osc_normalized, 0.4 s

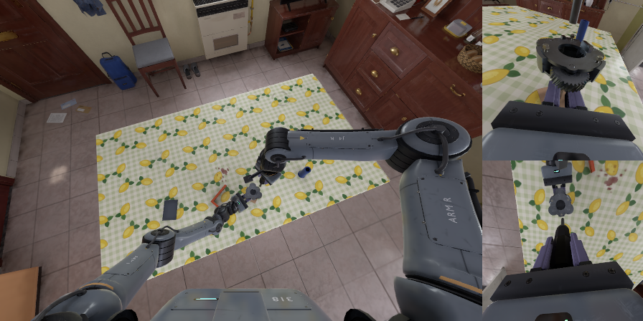R 399 -101 305, 0 0 -100, 78 63 0, 31. L 371 -65 51, 54 -79 -28, -82 -57 0, 15. Base. Head 0 69. Camera 216 0 984, 36 0 -93, 0 -100 0

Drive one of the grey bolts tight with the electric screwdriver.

[-0.054, 0.053, -0.039, 0.000, 0.000, 0.000, 0.99, 0.000, 0.000, 0.000, 0.000, 0.000, 0.000, 0.99, 0.000, 0.000, 0.000, 0.000, 0.000]
